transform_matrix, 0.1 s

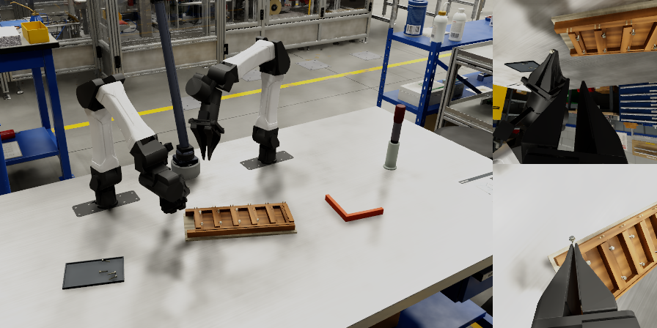R 243 -108 88, -15 66 -74, 54 68 50, 2. L 209 -24 165, 49 -45 -75, 73 68 7, 14. Camera 1417 -640 873, -75 47 -48, 52 85 2
right matrix: -0.830 0.536 -0.154 0.243 0.319 0.683 0.657 -0.108 0.458 0.496 -0.738 0.088; gripper: 0.002
left matrix: -0.481 0.726 0.491 0.209 0.576 0.684 -0.448 -0.024 -0.661 0.068 -0.747 0.165; gripper: 0.014

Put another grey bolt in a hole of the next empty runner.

right matrix: -0.699 0.689 -0.191 0.231 0.392 0.593 0.703 -0.091 0.598 0.416 -0.685 0.099; gripper: 0.000
left matrix: -0.448 0.741 0.500 0.191 0.564 0.668 -0.486 -0.021 -0.694 0.064 -0.717 0.168
